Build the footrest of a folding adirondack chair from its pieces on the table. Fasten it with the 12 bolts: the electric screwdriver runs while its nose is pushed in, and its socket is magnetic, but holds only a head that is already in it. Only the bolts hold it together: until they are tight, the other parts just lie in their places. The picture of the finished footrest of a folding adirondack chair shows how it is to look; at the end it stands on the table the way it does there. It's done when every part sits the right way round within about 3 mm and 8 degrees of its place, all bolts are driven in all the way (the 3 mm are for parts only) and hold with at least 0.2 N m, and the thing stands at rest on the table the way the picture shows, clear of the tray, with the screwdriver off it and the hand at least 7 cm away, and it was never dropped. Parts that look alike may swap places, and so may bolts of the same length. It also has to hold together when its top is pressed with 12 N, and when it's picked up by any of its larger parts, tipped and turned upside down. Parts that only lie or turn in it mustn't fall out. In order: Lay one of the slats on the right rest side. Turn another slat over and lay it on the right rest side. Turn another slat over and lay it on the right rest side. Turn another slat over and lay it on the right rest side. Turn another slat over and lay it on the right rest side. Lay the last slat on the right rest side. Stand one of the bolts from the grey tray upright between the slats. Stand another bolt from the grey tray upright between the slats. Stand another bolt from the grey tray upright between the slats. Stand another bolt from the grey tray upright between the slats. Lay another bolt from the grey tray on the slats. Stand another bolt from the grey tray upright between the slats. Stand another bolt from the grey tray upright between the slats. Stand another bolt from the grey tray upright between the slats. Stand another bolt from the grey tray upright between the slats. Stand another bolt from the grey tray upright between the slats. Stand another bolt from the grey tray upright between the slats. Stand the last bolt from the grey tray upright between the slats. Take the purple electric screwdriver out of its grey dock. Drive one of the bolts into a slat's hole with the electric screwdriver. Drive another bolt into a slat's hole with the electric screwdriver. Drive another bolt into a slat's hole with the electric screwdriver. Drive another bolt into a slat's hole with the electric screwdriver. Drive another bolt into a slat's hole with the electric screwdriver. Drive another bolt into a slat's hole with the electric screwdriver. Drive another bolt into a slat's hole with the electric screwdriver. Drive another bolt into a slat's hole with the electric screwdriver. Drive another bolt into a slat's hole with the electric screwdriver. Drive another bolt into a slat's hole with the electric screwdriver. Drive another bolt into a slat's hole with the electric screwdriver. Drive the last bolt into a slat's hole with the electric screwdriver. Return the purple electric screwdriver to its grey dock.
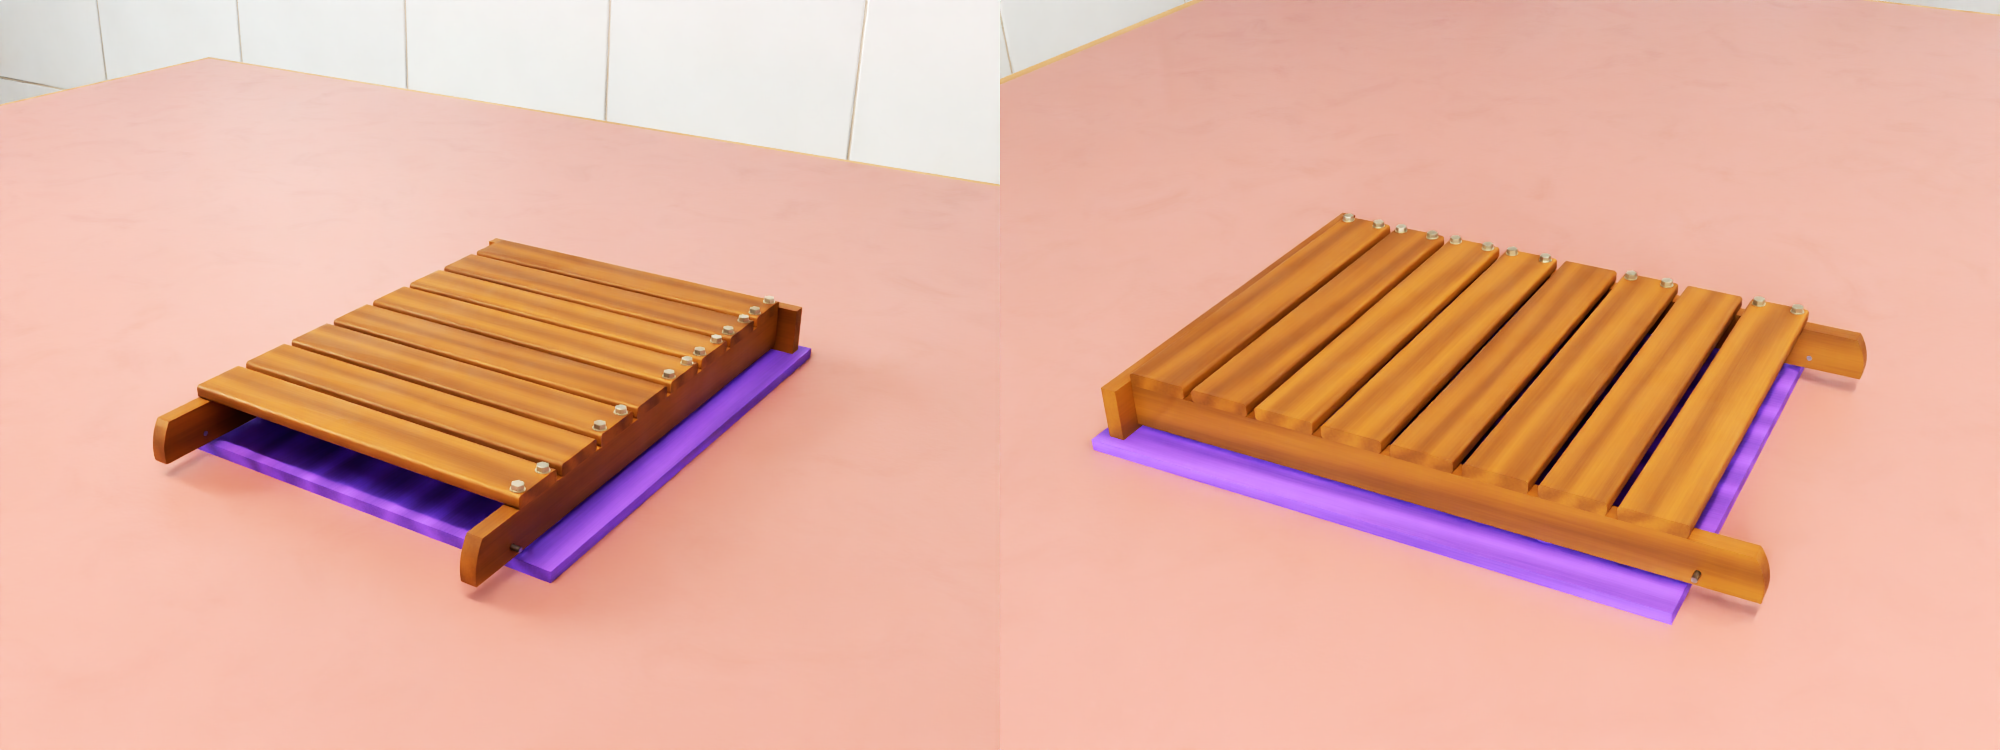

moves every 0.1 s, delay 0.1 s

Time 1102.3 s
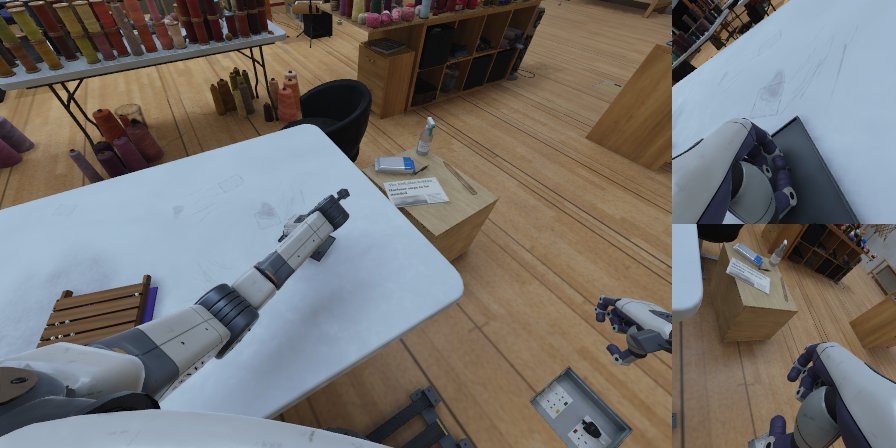C549 R628640297500600500521500598027t516518607i516576607m506544575r490540566l479539559e619601191 L474673380498600502586503449000t518460604i519446606m507457567r490460560l479460554e450622297 E512549

Lt500496499i501504499m500500497r500499498l500499498
L500500499m500499498r500499498
L500498499m500499498l500499499
L500495500t500496498m500499499r500499499l500499499
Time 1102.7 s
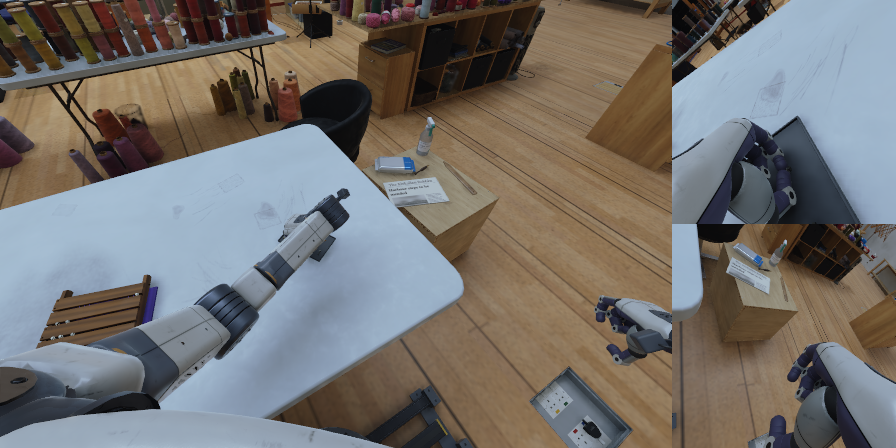C549 R628640297500600500521500598027t516518607i516576607m506544575r490540566l479539559e619601191 L474673380498600502586502449000t518459605i520446607m507456564r490458557l479459552e449622296 E512549

L500493500t500495498i500505498m500499499
L500492500500500501500r499499499
L500493500t501495498
L500494500i501505497
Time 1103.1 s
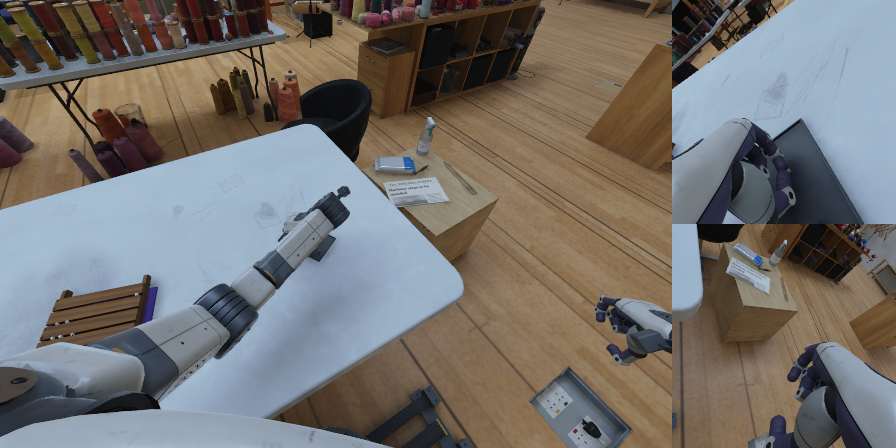C549 R628640297500600500521500598027t516518607i516576607m506544575r490540566l479539559e619601191 L474670379497600501586503449000t517459605i519446607m507455563r490457556l478458551e449622297 E512549

hold
hold
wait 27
L500498501
L500490501
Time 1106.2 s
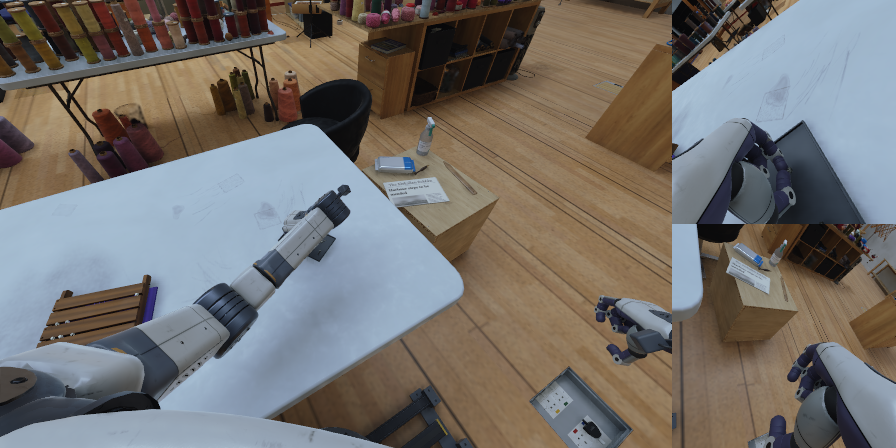C549 R628640297500600500521500598027t516518607i516576607m506544575r490540566l479539559e619601191 L474669379497600501586503449000t518459606i519446607m507455563r489457556l478458551e449622297 E512549

L498482499e493498503
L492477494500502499500
L482477488501503498500
L469482480502505496500
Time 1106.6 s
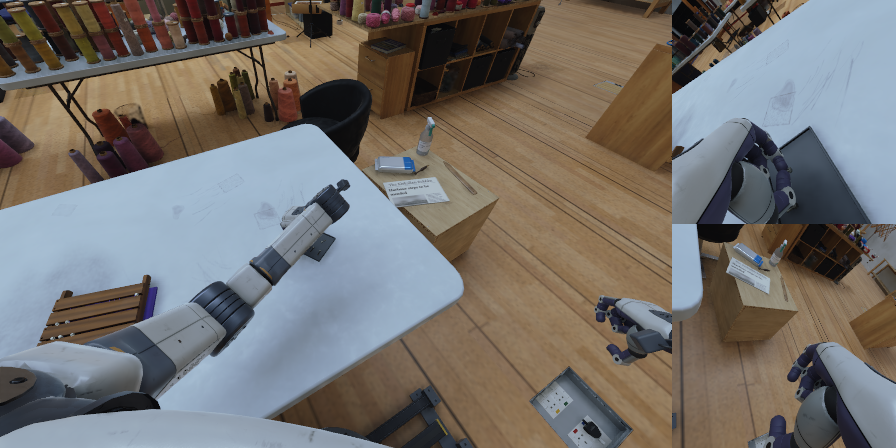C549 R628640297500600500521500598027t516518607i516576607m506544575r490540566l479539559e619601191 L473663379498600502586503448000t518459606i519446607m507455563r489457556l478458551e446622297 E512549

L458486473503507495500
L451488469503508495500
L450488468503508496500t502496498
L451489468502508496500e441499461
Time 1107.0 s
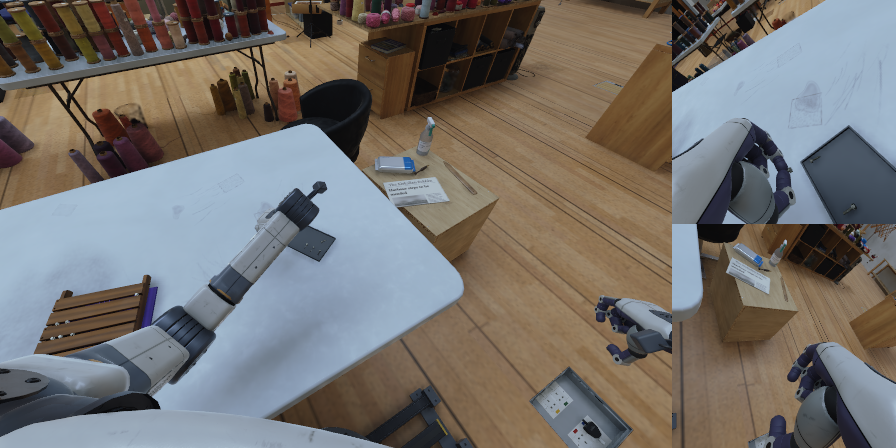C549 R628640297500600500521500598027t516518607i516576607m506544575r490540566l479539559e619601191 L458657369504600506581500441000t518459606i519446607m507455563r489457556l478458551e428627286 E512549

L453489469502508495500
L453489469503508495500
L452490468503508495500
L450491468503508495500
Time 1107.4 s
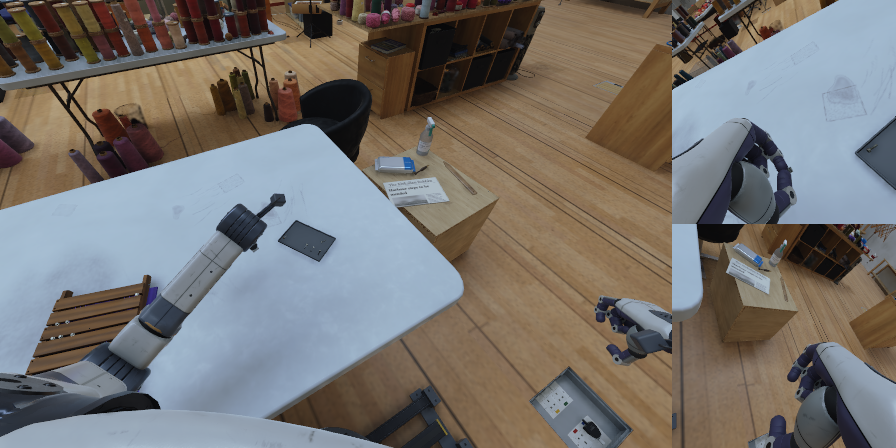C549 R628640297500600500521500598027t516518607i516576607m506544575r490540566l479539559e619601191 L440653357511599509574498433000t519459606i519446607m507455563r489457556l478458551e406626270 E512549

L450493469503508495500
L450495469503508495500
L450496470503508495500t500495498
L450498470503508495500
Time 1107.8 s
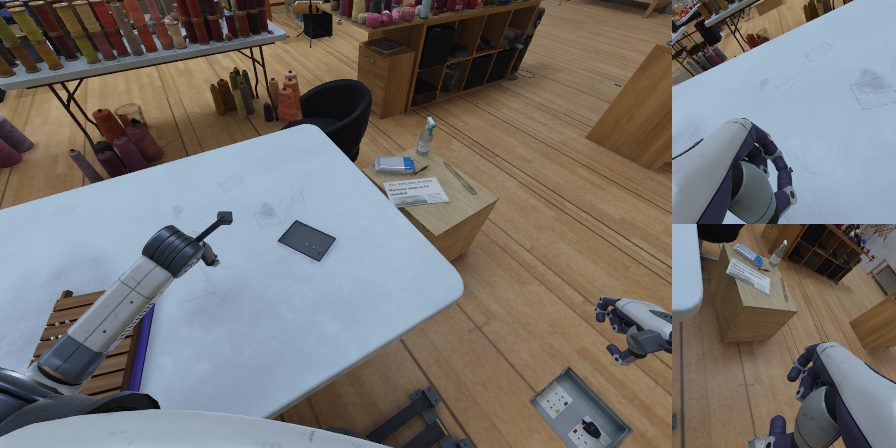C549 R628640297500600500521500598027t516518607i516576607m506544575r490540566l479539559e619601191 L418649343520597512565496424000t519459606i519447607m507455563r489457556l478458551e383612242 E512549

L451500469503508496500
L451502468503508496500e486463445
L450503467503508496500
L450504467503508495500e498470454
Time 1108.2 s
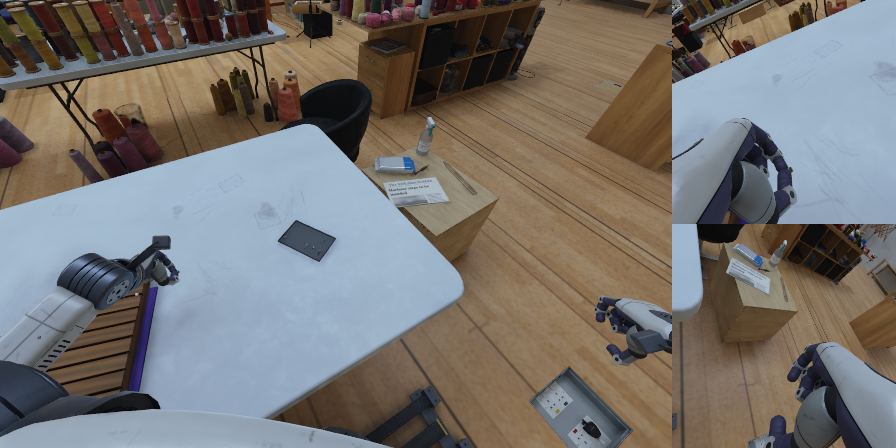C549 R628640297500600500521500598027t516518607i516576607m506544575r490540566l479539559e619601191 L402649333527596513556495417000t519459606i519447607m507455563r489457556l478458551e377601226 E512549

L450505468503507495500e508483459
L450506469503507495500e514495466
L450508469503508495500e517505474
L451509470504508495500e521517482
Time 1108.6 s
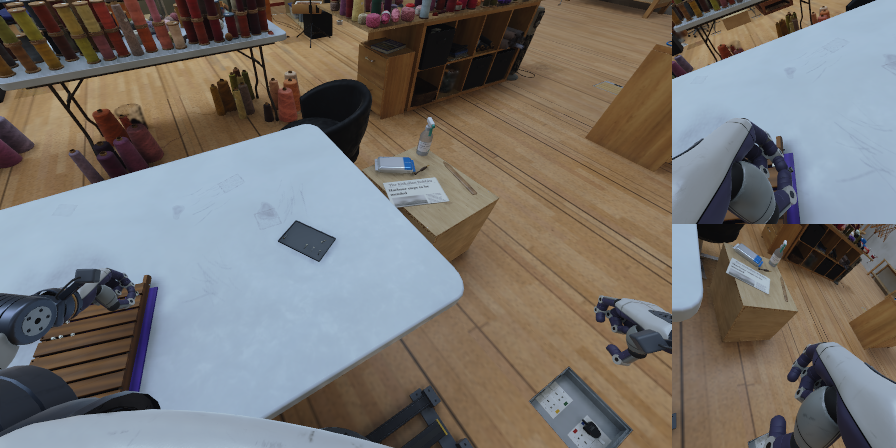C549 R628641297500600500521500598027t516518607i516576607m506544575r490540566l479539559e619601191 L382651320534593514547496412000t519459606i519447607m507455563r489457556l478458551e379593210 E512549

L452509470504508496500e524527492
L453510469503508496500e519526501
L452511468503509495500
L454511469503509495500t500495497
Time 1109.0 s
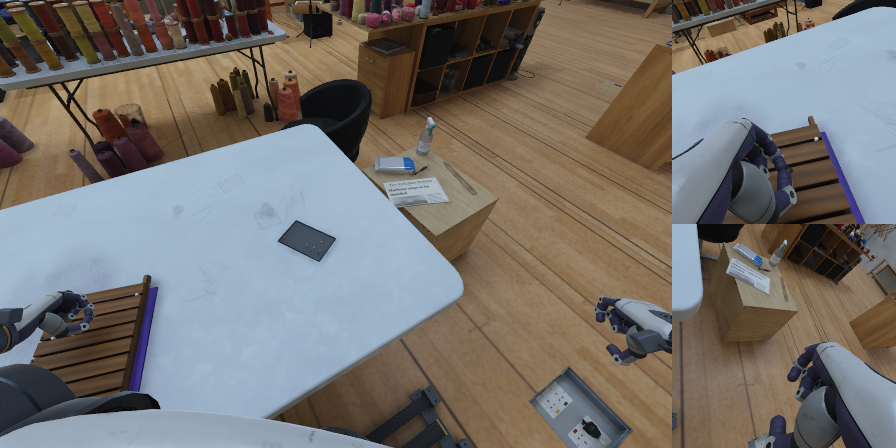C549 R628641297500600500521500598027t516518607i516576607m506544575r490540566l479539559e619601191 L363654308541590514538497407000t519459606i519447607m507455563r489457556l478458551e387601205 E512549

L458509472503508496500
L465508477502506497500
L473506483501505498500
L481504489501503499500
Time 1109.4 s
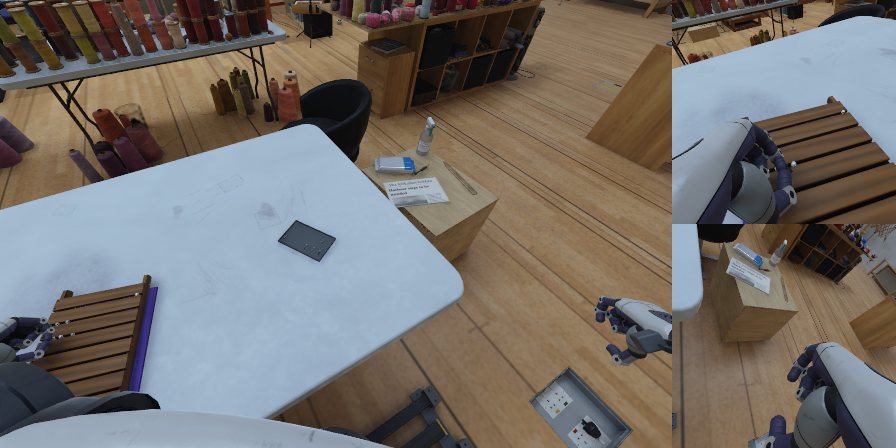C549 R628641297500600500521500598027t516518607i516576607m506544575r490540566l479539559e619601191 L345658296549586514527500404000t519459606i519447607m507455563r489457556l478458551e384603212 E512549

L488502493501502499500
L493502496
L497502498499501500500
L499501500
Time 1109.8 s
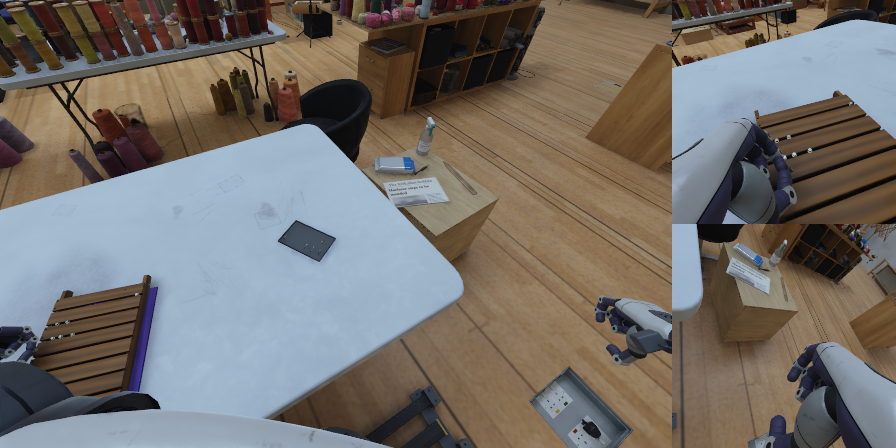C549 R628641297500600500521500598027t516518607i516576607m506544575r490540566l479539559e619601191 L341659293550585513525501403000t519459606i519447607m507455563r489457556l478458551e383602214 E512549

hold
hold
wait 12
Lt500495496
hold
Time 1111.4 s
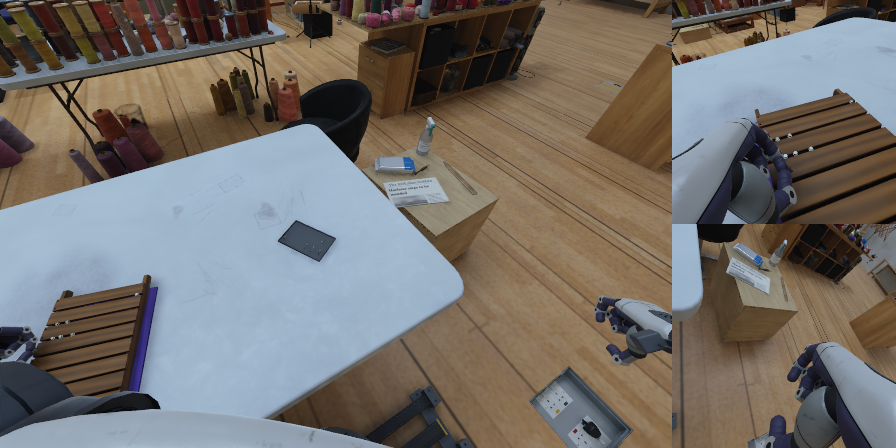C549 R628641297500600500521500598027t516518607i516576607m506544575r490540566l479539559e619601191 L341659293550586512524500403000t519459606i519447607m507455563r489457556l478458551e382602214 E512549

hold
Li501504498
L499504499
L499509499
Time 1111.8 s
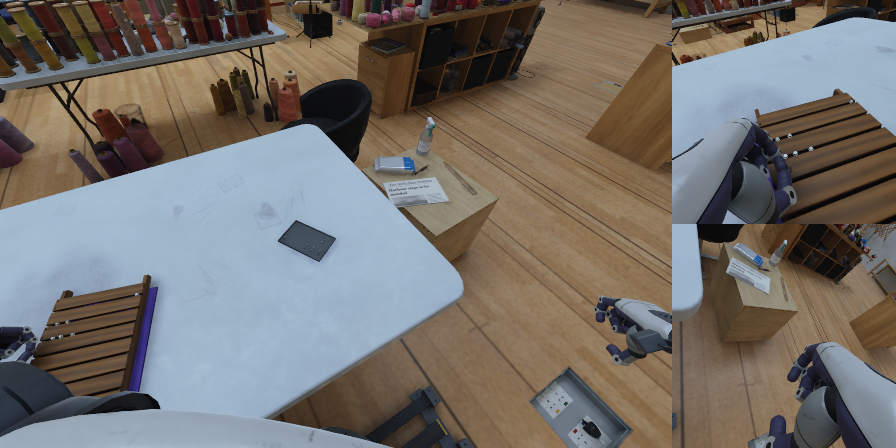C549 R628641297500600500521500598027t516518607i516576607m506544575r490540566l479539559e619601191 L340659293550586512524500403000t519459606i519447607m507455563r489457556l478458551e382602215 E512549

L500512499
L500511500
L500508500
L500505500
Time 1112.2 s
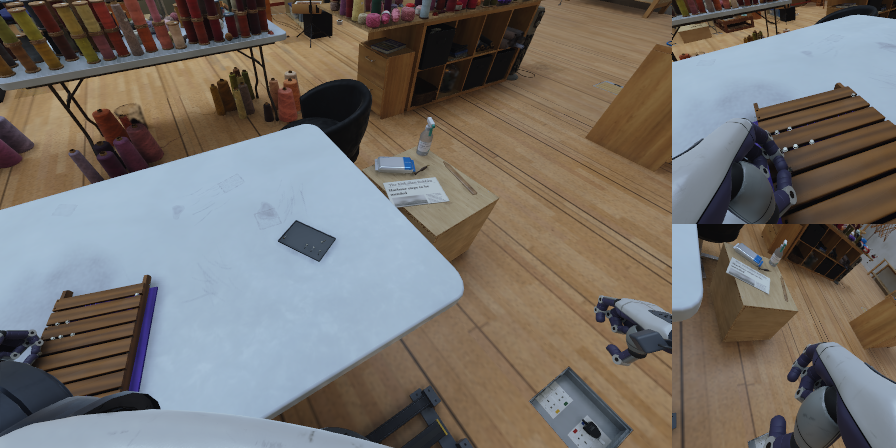C549 R628641297500600500521500598027t516518607i516576607m506544575r490540566l479539559e619601191 L340663293550585512524500403000t519459606i519447607m507455563r489457556l478458551e383604216 E512549

hold
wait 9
L500501500
hold
hold
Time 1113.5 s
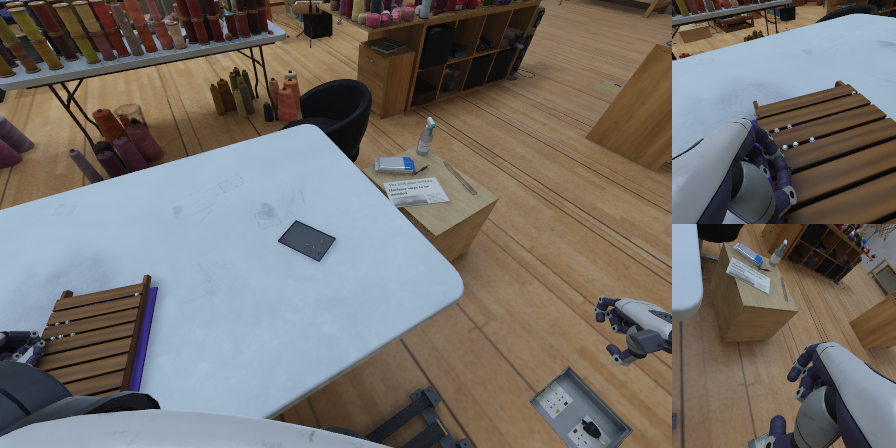C549 R628641297500600500521500598027t516518607i516576607m506544575r490540566l479539559e619601191 L340664293550586512524500403000t519459606i519447607m507455563r489457556l478458551e383604216 E512549

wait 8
L500501501
hold
hold
hold
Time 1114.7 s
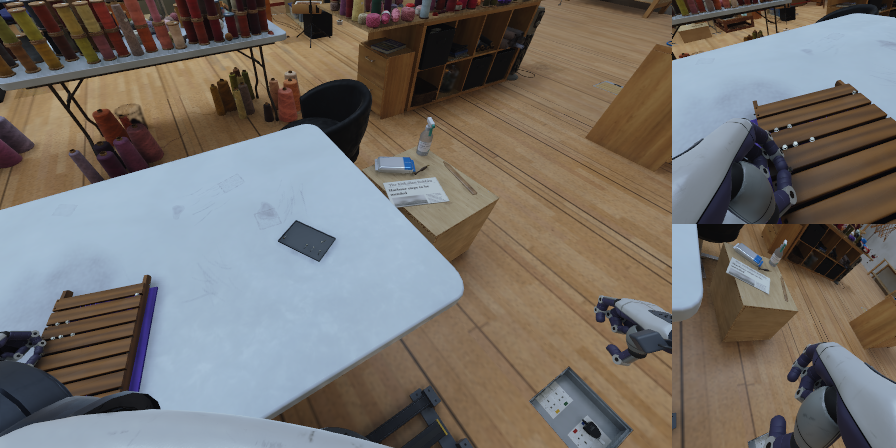C549 R628641297500600500521500598027t516518607i516576607m506544575r490540566l479539559e619601191 L340664293550586512524500403000t519459606i519447607m507455563r489457556l478458551e383604217 E512549

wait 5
Lt500496498i500502499
Lt500499499i500501499
Lt500501500i500499500
Lt500504500i500496500
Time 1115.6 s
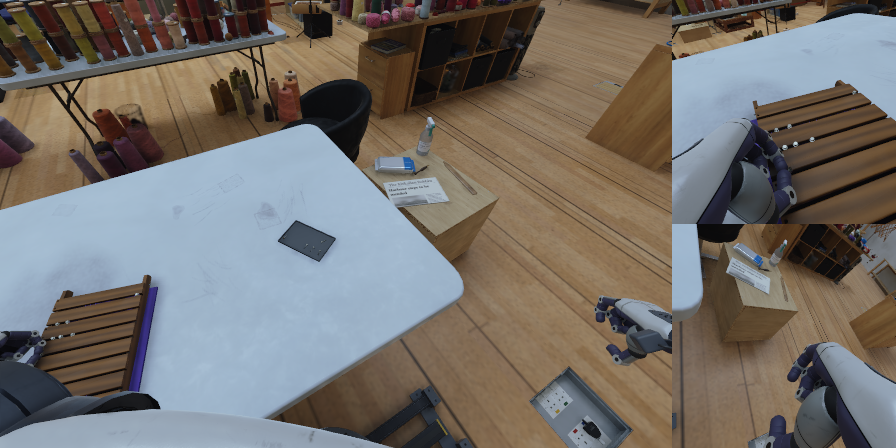C549 R628641297500600500521500598027t516518607i516576607m506544575r490540566l479539559e619601191 L340664293550586512524500403000t519459606i519447607m507455563r489457556l478458551e383604217 E512549

Lt500506500i500494500m500500501r500500501
Lt499508501i499494501m500501505r500502503l500502504
Lt499508502m500502507r500502506l500501503
Lt499505501i499498501m500502508r500500504l501501506
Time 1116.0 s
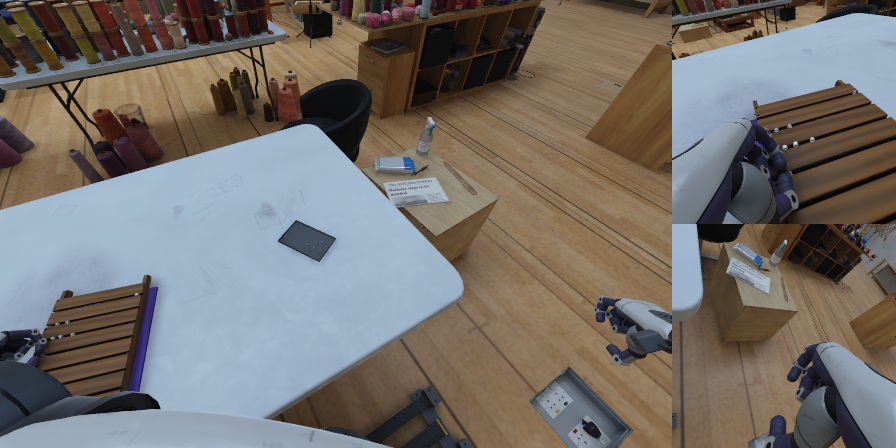C549 R628641297500600500521500598027t516518607i516576607m506544575r490540566l479539559e619601191 L340664293550586512524500403002t518465606i519441607m507456566r490459558l478460553e383604217 E512549

Lt499504501i499498501m499500506r500500502l501501504
Lm499499504r500500502l501501504
Ll500500502
Lt499501500r500500502l500500502
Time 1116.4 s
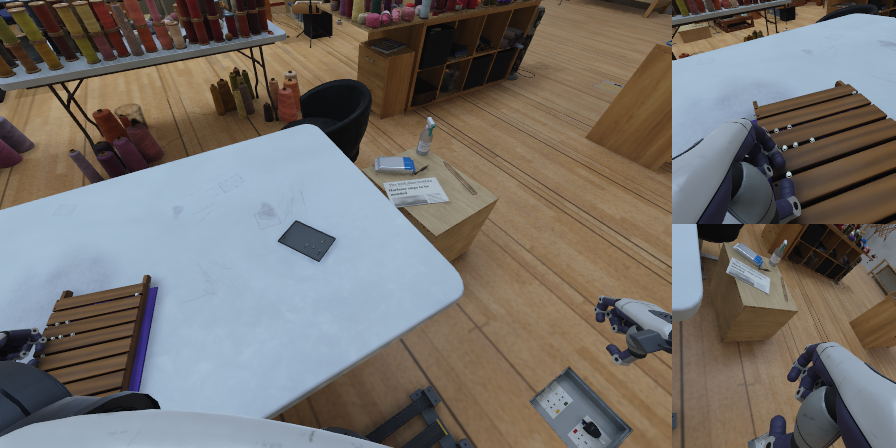C549 R628641297500600500521500598027t516518607i516576607m506544575r490540566l479539559e619601191 L340664293550586512524500403006t518469606i518439608m506457573r490459562l479461558e383604217 E512549

Lt499500500m500500501r500500502
Lr500500502
Lt499499500
Lr500501501
Lt499499500
hold
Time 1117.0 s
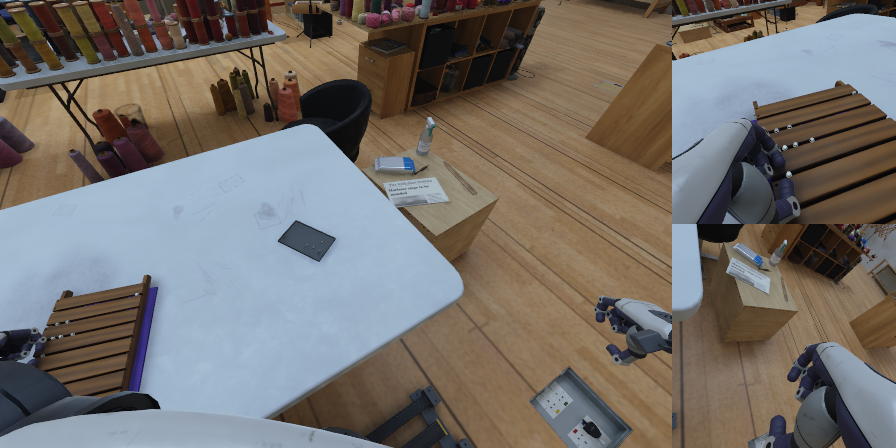C549 R628641297500600500521500598027t516518607i516576607m506544575r490540566l479539559e619601191 L340664293550586512524500403006t517468606i518439608m506457574r490460566l479461560e383604217 E512549

hold
Lt499501501i499497501
L500499500t499502501
L500495500i499496501
L503491502500499500500i500498500
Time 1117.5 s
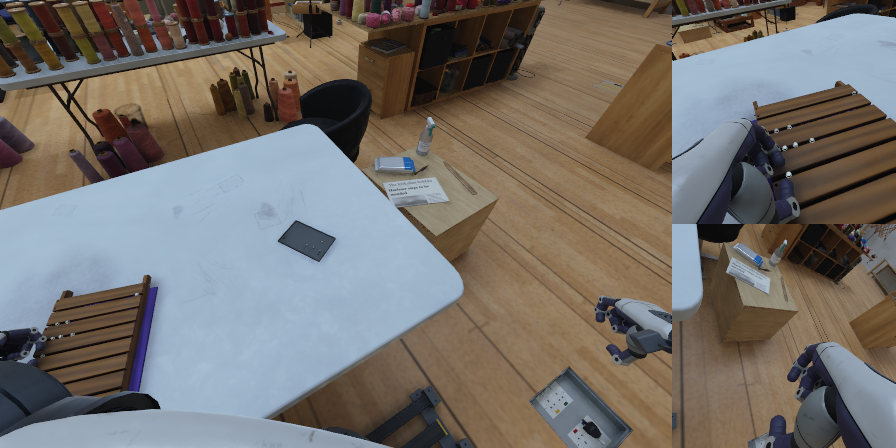C549 R628641297500600500521500598027t516518607i516576607m506544575r490540566l479539559e619601191 L340664293550586512524500403008t517469607i518436609m506456574r490460566l479461560e383604217 E512549

L508488505500498501500t501500499i500501499
L520490511499496502500
L534494519498494503500
L545499525497493504500e512499479
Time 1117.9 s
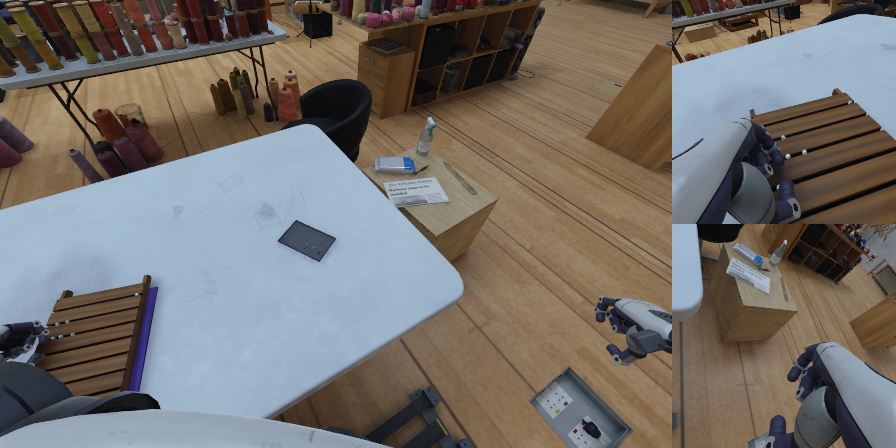C549 R628640297500600500521500598027t516518607i516576607m506544575r490540566l479539559e619601191 L345660296548587513528499404008t517470606i518436608m506457574r490460566l479461560e384604213 E512549

L549501527497492504500t500499500i500501500
L550501527497492504500t500498499i500502499l500500499
L550501528497491504500t501496498i501505498m500500497r500500497l500500497
L550501528496491505500t501495499i501505498l501500497
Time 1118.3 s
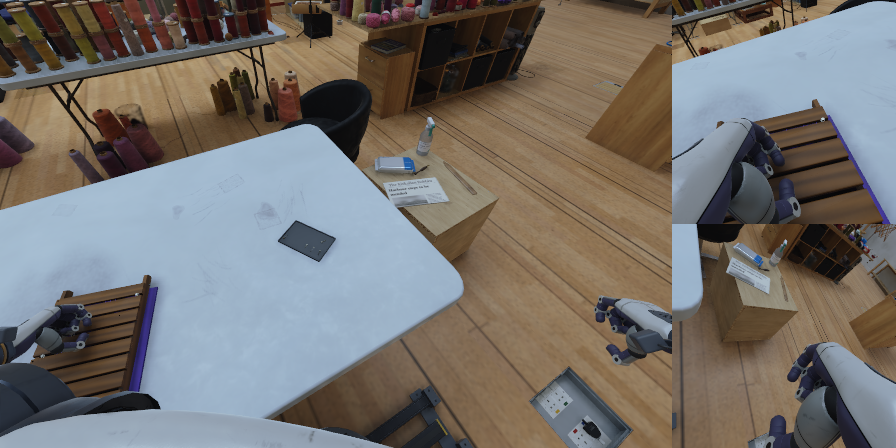C549 R628641297500600500521500598027t516518607i516576607m506544575r490540566l479539559e619601191 L367661308541590514539496408005t518468605i518438607m506457573r490460565l478461559e389603205 E512549

L550501528496491505500t500501501i500500501m500500501r500500501l500500501e510516506
L549501528497492504500l500500502
L548502528497492504500
L548502528496491505500
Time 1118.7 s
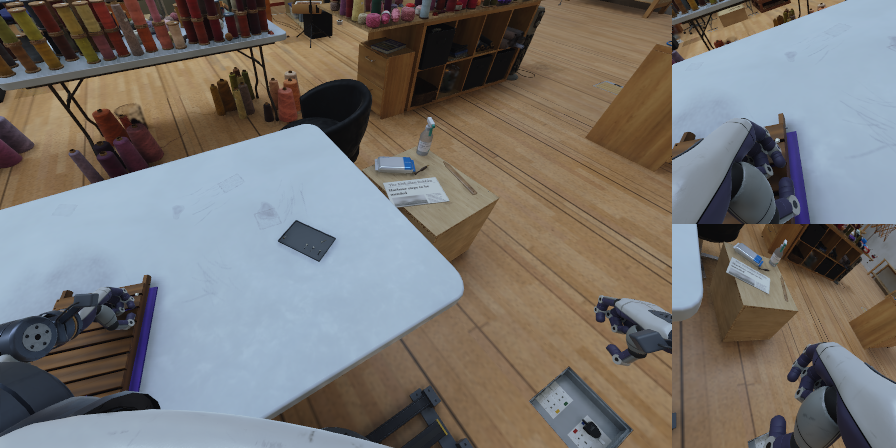C549 R628640297500600500521500598027t516518607i516576607m506544575r490540566l479539559e619601191 L386661319534593513549494413006t518468606i518438608m506457574r490460566l478461559e394611209 E512549

L549501528496491505500t500500501
L550501528496491505500
L549500527496492505500t500499500
L549499527496492505500
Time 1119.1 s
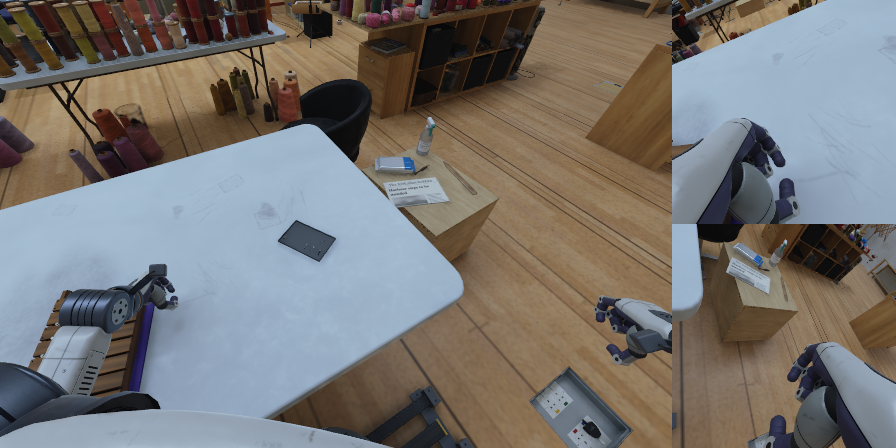C549 R628640297500600500521500598027t516518607i516576607m506544575r490540566l479539559e619601191 L405662330526596512560493420006t518468607i518438608m506457574r490460566l478461559e405625221 E512549

L549498529497492505500
L549499530497491505500
L549500530496491505500
L549501529496492505500
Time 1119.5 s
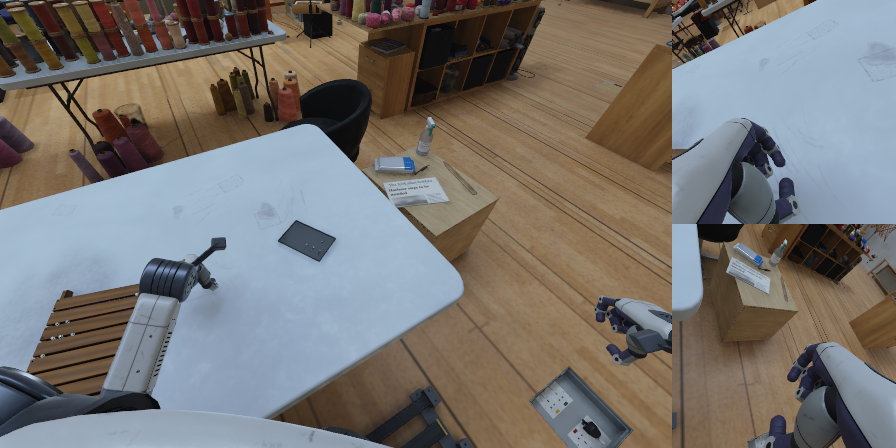C549 R628640297500600500521500598027t516518607i516576607m506544575r490540566l479539559e619601191 L424662341518598510570494428005t518468606i518438608m506457574r490460566l478461559e420635238 E512549

L549500529496492505500e528508547
L549501529496492505500e520502550
L548502529496492505500e516498552
L549502529497492504500e517495554
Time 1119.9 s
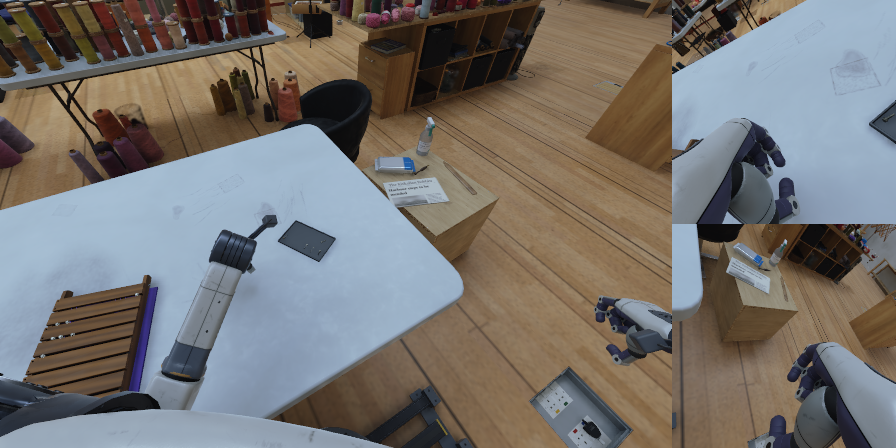C549 R628641297500600500521500598027t516518607i516576607m506544575r490540566l479539559e619601191 L443662352510599506577496437005t518468606i518438608m506457574r490460566l478461559e430637258 E512549

L550501529497492504500e516490556
L546500526496492504500e522488551
L543500524496493504500
L537500519497494503500
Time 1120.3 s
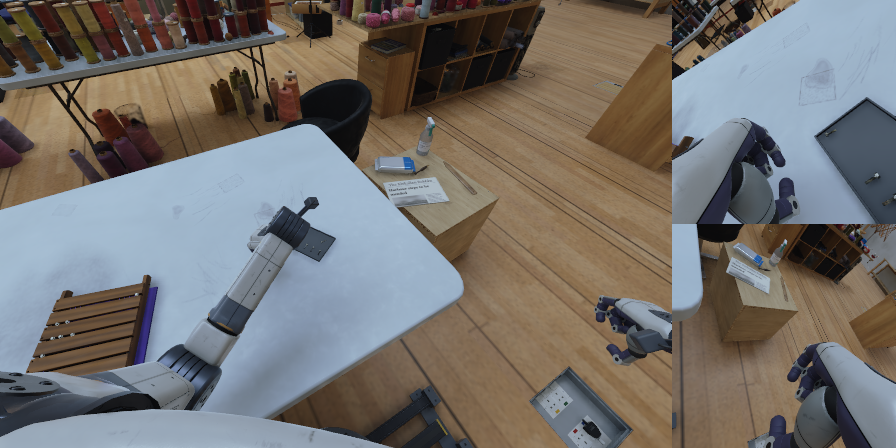C549 R628640297500600500521500598027t516518607i516576607m506544575r490540566l479539559e619601191 L459662362505600502583497445005t518468606i518438608m506457574r490460566l478461559e435634274 E512549

L530500515498495503500
L521500511499497502500
L513500508499498501500
L508500505
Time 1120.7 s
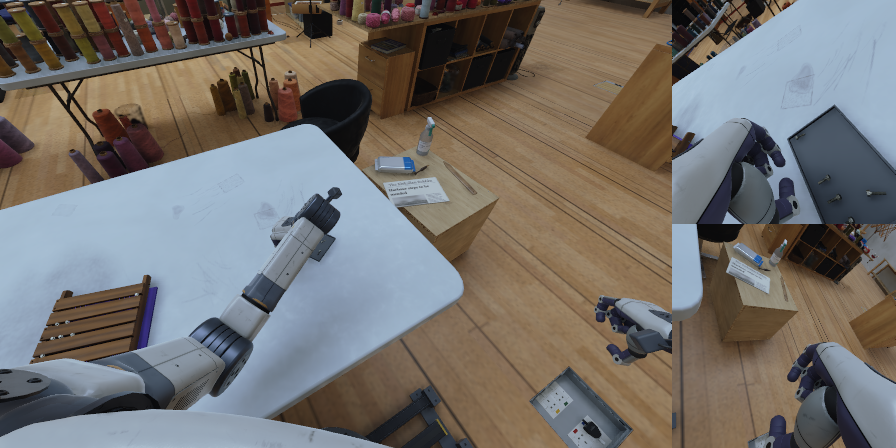C549 R628640297500600500521500598027t516518607i516576607m506544575r490540566l479539559e619601191 L470662367501600500587499450005t518468606i518438608m506457574r490460566l478461559e448630284 E512549

L504500503500499500500
L502500501
L501500500
hold
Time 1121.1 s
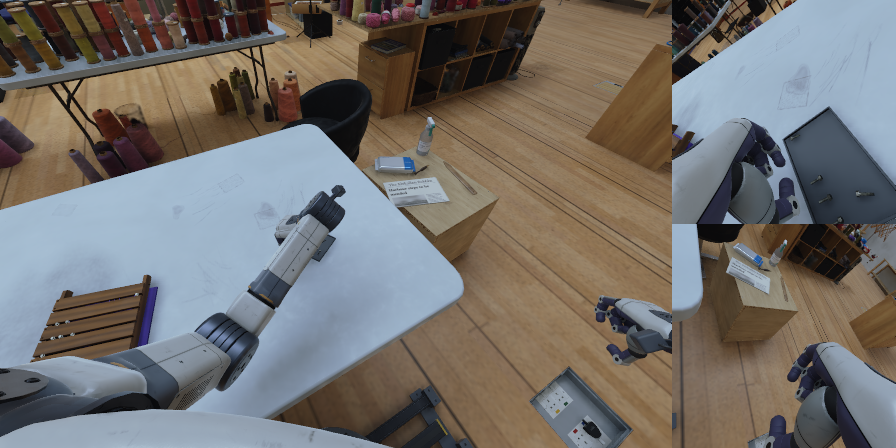C549 R628640297500600500521500598027t516518607i516576607m506544575r490540566l479539559e619601191 L472662369501600500587499451005t518468606i518438608m506457574r490460566l478461559e450629286 E512549

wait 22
L503500499499500499500t499506500i499494500
L509501497498500496500
L516501494496500493500t499510500i499491499
L523502491494500490500t498513501i498488500
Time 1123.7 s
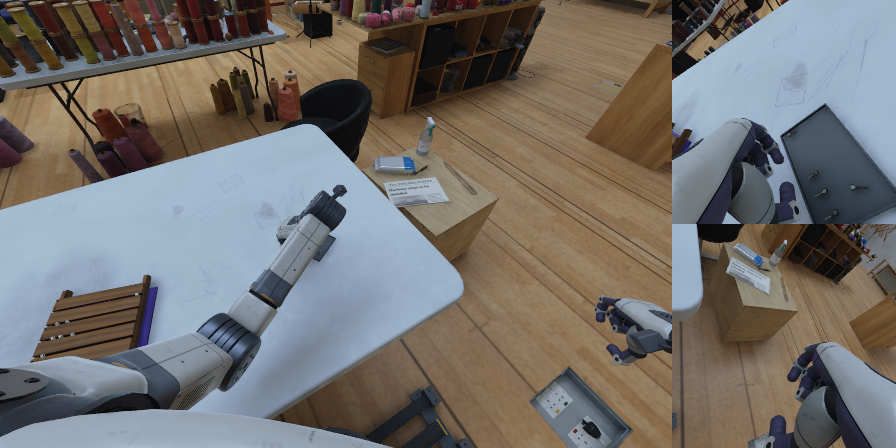C549 R628640297500600500521500598027t516518607i516576607m506544575r490540566l479539559e619601191 L474663368504600498587495451013t517473606i517433608m506457574r490460566l478461559e451629286 E512549

L524501491494500490500t499508501i499492500
L521502492495500491500t498510506i498490507
L513503494497500494500t500506505i499493507
L507507496498500496500t500507506i500494506e500500499
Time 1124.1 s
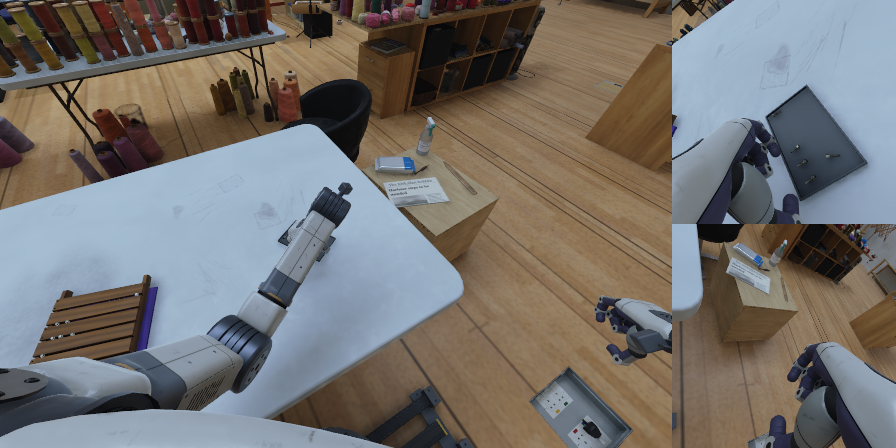C549 R628640297500600500521500598027t516518607i516576607m506544575r490540566l479539559e619601191 L483663364517598491586481452032t515485610i515420612m506457574r490460566l478461559e456629285 E512549

L503509499t499504504i500498503
L500510500t500502503
L500509501
L500506502
